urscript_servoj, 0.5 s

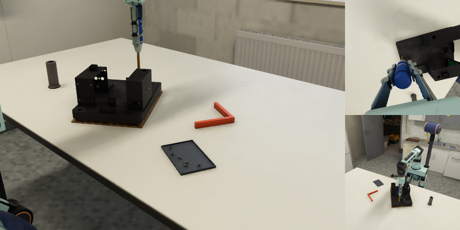R joints -18 50 -31 57 24 78 49, 664 37 215, 0 0 -100, -84 -55 0, 36. Torso joints 311. Base. Camera -203 -953 514, 66 62 -42, 69 -73 0
servoj([-0.3087, 0.8713, -0.5343, 0.9959, 0.4114, 1.3678, 0.8502])
rq_move(189)
set_torso([0.311])
set_base([0.000, 0.000, 0.0000])

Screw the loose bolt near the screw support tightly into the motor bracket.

servoj([-0.3260, 0.8730, -0.5280, 1.0548, 0.4133, 1.3108, 0.8475])
rq_move(255)
